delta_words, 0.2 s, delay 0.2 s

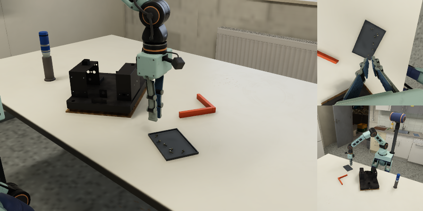R -11 428 873, -1 100 0, -46 0 -89, 13. Base. Camera 514, 0 42 91, 100 0 0

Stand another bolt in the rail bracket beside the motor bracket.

R right 35 down 32 near 48 cw 7 tipright 1 open 1 B500500500
